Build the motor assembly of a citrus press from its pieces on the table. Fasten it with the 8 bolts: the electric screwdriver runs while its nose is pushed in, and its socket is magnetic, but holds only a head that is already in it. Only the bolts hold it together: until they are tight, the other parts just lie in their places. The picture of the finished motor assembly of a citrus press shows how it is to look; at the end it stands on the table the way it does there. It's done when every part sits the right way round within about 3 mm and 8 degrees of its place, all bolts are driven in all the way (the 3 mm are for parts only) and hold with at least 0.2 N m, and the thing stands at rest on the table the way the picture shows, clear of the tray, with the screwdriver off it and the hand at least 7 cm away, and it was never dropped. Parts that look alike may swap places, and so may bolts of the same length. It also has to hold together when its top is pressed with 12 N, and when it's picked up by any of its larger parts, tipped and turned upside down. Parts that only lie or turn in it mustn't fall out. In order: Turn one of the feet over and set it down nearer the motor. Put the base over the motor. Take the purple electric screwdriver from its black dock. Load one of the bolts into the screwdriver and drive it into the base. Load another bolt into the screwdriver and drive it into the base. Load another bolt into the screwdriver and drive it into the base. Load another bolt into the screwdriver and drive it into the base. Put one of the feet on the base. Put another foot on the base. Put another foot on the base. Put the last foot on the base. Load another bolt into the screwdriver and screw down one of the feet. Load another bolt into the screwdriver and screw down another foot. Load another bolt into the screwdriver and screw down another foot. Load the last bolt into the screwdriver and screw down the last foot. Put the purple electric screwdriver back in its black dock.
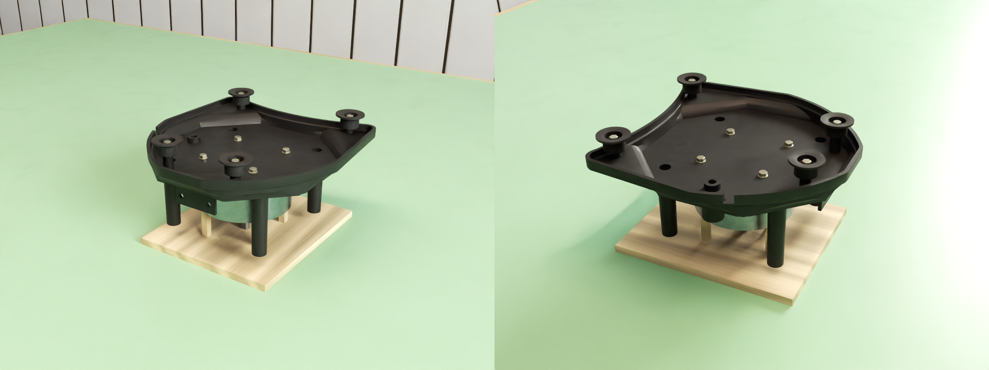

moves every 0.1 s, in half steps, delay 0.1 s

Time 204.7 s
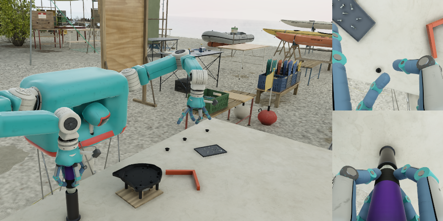C519 R427632452500600500430500429028t500478620i521500619m500520619r479500619e365570415 L542623571500600500553500415040t500532618i591500613m500478615r407500612e522557640

Ri466504473r535504473 L543566550500468500500t500498494i503500497m500493496r496500497
Ri466504473r535504473 L543566550499468498500t500497495i505500496m500497497e496512514
Ri466504473r535504473 L543566550500468500500t500493494m500505498
Ri466504473m499464471r535504473 L545564549500468500500t500492497m500511499
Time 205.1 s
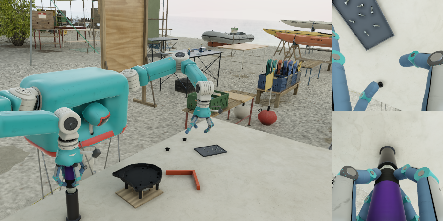C519 R427632452500600500430500429028t500478620i521500619m500520619r479500619e365570415 L552639582499600500572501430046t500530613i593500611m500470612r405500610e521560643

Ri466504473m499464471r535505473 L543564550500468500500t500492498
Ri466504474m499464472r535505474 L542564548499468498500t500495500m500512500
Ri466504474m499465472r535505474 L539564544499468498500t500492500m500505500
Ri466504473r535505473 L535562539499472498500t500490500m500505500
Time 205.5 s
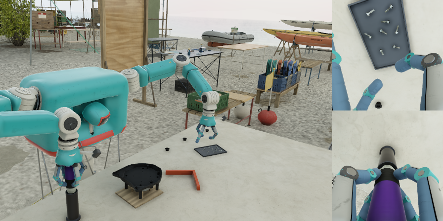C519 R427632452500600500430500429028t500478620i521500619m500520619r479500620e365570415 L561653592499600500586500450024t500521611i595500609m500484612r405500610e522566643

Ri466504473m499465471r535505473 L527546531500480500500t500499499m500504498
Ri466505474m499465472r535505474 L517528520500486500500t500494495i499500501m500515491r501500500
Ri466505474m499464472r535505474 L507510510t500488489i496500503m500524481r503500503
Ri466505474m499465472r535505474 Lt500485489i494500505m500523480r505500504
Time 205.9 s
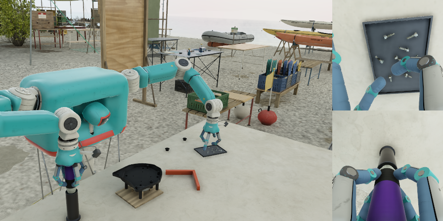C519 R427632452499600500430500429028t500478620i521500619m500520619r479500620e365570415 L565661596499600500592501460000t500511606i594500611m500497604r407500612e524569642

Ri466505473m499465471r535505473 Lt500491495i495500504m500512492r505500504
Ri466505473m499465471r535505473 Lt500503505i504500496m500489509r495500496
Ri466505474m499465472r535505474 L500496500t500503505r494500495
Ri466505474m499465472r535505474 Lt500503505r496500496
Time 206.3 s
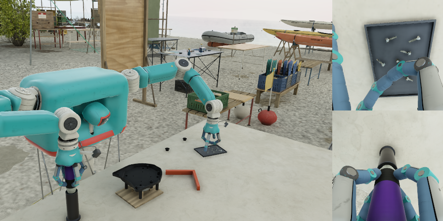C519 R427632452500600500430500429028t500478620i521500619m500520619r479500619e365570415 L565661596499600500591500460004t500511609i593500611m500494608r407500611e524569642

Ri466505474m499465472r535505474 Lr497500497
Ri466505474m499465472r535505474
Ri466505474m499464472r535505474
Ri466505474m499464472r535505474
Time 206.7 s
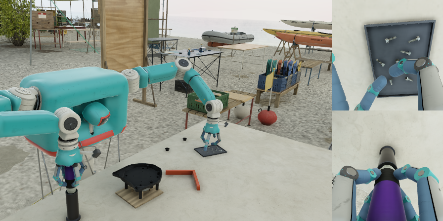C519 R427632452500600500430500429028t500478620i521500619m500520619r479500619e365570415 L565661596499600500591500460010t500512612i596500608m500488611r404500608e524569642

Ri466505473m499464471r535505473
Ri466505473m499464471r535505473
Ri466505474m499464472r535505474
Ri466505474m499465472r535505474
Ri466505474m499464472r535505474
Ri466505473m499464471r535505473
Ri466505473m499464471r535505473
Ri466505474m499464472r535505474
Ri466505474m499464472r535505474
Ri466505474m499464472r535505474
Ri466505473m499464471r535505473
Ri466505473m499464471r535505473
Ri466505474m499464472r535505474
Ri466505474m499464472r535505474
Ri466505474m499464472r535505474
Ri466505473m499464471r535505473
Ri466505473m499464471r535505473
Ri466505474m499464472r535505474
Ri466505474m499464472r535505474
Ri466505474m499464472r535505474
Ri466505473m499464471r535505473
Ri466505473m499464471r535505473
Ri466505474m499464472r535505474
Ri466505474m499464472r535505474
Ri466505474m499464472r535505474
Ri466505473m499464471r535505473
Ri466505473m499464471r535505473
Ri466505474m499464472r535505474
Ri466505474m499464472r535505474
Ri466505474m499464472r535505474
Ri466505473m499464471r535505473
Ri466505473m499464471r535505473
Ri466505474m499464472r535505474
Ri466505474m499464472r535505474
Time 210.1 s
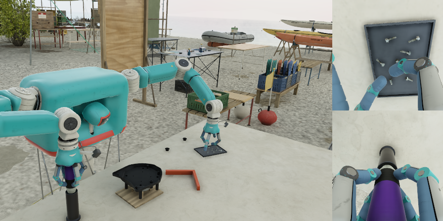C519 R427632452500600500430500429028t500478620i521500619m500520619r479500619e365570415 L565661596499600500591500460010t500512612i596500608m500488611r404500608e524569642

Ri466505473m499464471r535505473
Ri466505473m499464471r535505473
Ri466505474m499464472r535505474
Ri466505474m499464472r535505474
Ri466505473m499464471r535505473
Ri466505473m499464471r535505473
Ri466505474m499464472r535505474
Ri466505474m499464472r535505474
Ri466505473m499464471r535505473
Ri466505473m499464471r535505473
Ri466505474m499464472r535505474
Ri466505474m499464472r535505474
Ri466505473m499464471r535505473
Ri466505473m499464471r535505473
Ri466505473m499464471r535505473
Ri466505474m499464472r535505474
Ri466505474m499464472r535505474
Ri466505473m499464471r535505473
Ri466505473m499464471r535505473
Ri466505473m499464471r535505473
Ri466505474m499464472r535505474
Ri466505474m499464472r535505474
Ri466505473m499464471r535505473
Ri466505473m499464471r535505473
Ri466505473m499464471r535505473
Ri466505474m499464472r535505474
Ri466505474m499464472r535505474
Ri466505473m499464471r535505473
Ri466505473m499464471r535505473
Ri466505473m499464471r535505473
Ri466505474m499464472r535505474
Ri466505474m499464472r535505474
Ri466505473m499464471r535505473
Ri466505473m499464471r535505473
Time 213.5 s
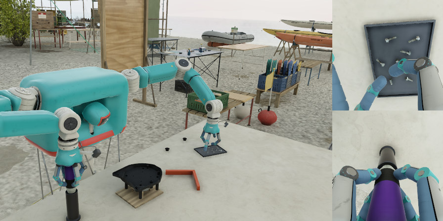C519 R427632452499600500430500429028t500478620i521500619m500520619r479500619e365570415 L565661596499600500591500460010t500512612i596500608m500488611r404500608e524569642

Ri466505473m499464471r535505473
Ri466505474m499464472r535505474
Ri466505474m499464472r535505474
Ri466505473m499464471r535505473
Ri466505473m499464471r535505473
Ri466505473m499464471r535505473
Ri466505474m499464471r535505473
Ri466505474m499464471r535505473 L499500504500492500500
Ri466505474m499464472r535505474 L499504509500482500500
Ri466505474m499464472r535505474 L500512515500470500500
Ri466505474m499464471r535505473 L501518516500462500500
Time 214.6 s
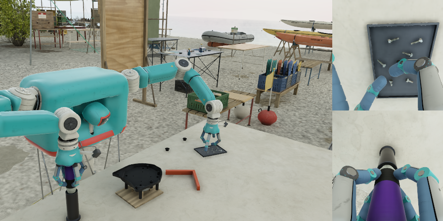C519 R427632452500600500430500429028t500478620i521500619m500520619r479500619e365570415 L565662597499600500595500468010t500512612i596500608m500488611r404500608e524569642

Rt500521488i466505474m499464471r535505473 L500520513500470500500
Ri466505474m499464471r535505473 L499518509500482500500
Ri466505474m499464472r535505474 L499514504
Ri466505474m499464472r535505474 L499508503
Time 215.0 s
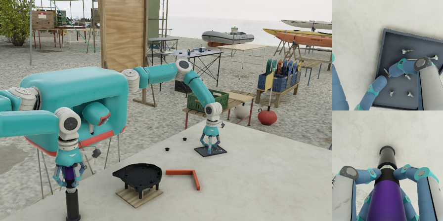C519 R427632452500600500430500429028t500478620i521500619m500520619r479500619e365570415 L565667600499600500599501487010t500512612i596500608m500488611r404500608e524571642

Ri466505473m499464471r535505473 L498502501
Ri466505474m499464471r535505473 L499502503m500499501
Ri466505474m499464471r535505473 Lm500498501
Ri466505474m499464471r535505473
Ri466505474m499464471r535505473 Lm500498502
Ri466505474m499464472r535505474 Lm500498502
Ri466505474m499464471r535505473 Lt500501500m500497503
Ri466505474m499464471r535505473
Ri466505474m499464471r535505473
Ri466505474m499464471r535505473 Lt500495500m500503502
Ri466505474m499464471r535505473 L503502501m500504501
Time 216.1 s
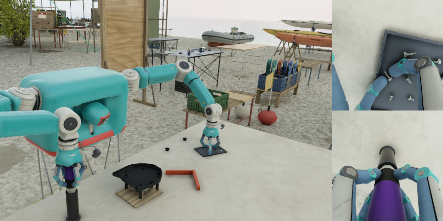C519 R427632452500600500430500429028t500478620i521500619m500520619r479500619e365570415 L566668600499600499599501487010t500512611i596500608m500489610r404500608e524571642

Ri466505474m499464471r535505473 L504502501t500495500m500504501
Ri466505474m499464471r535505473 L506502500t500495500m500505500
Ri466505474m499464471r535505473 L506502500t500495500m500505500
Ri466505474m499464471r535505473 L504502501t500500499m500501499
